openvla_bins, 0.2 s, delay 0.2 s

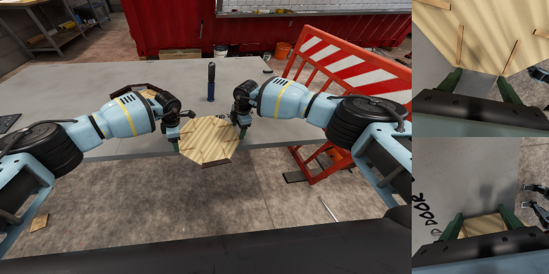R 155 -34 664, 4 63 78, 22 75 -62, 79. L -137 22 625, -4 65 76, 23 75 -62, 79. Base. Head -5 51. Camera 512, 0 -63 -78

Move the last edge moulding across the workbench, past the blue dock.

134 127 130 129 131 126 183 123 129 128 127 126 131 184 128 128 128 128 128
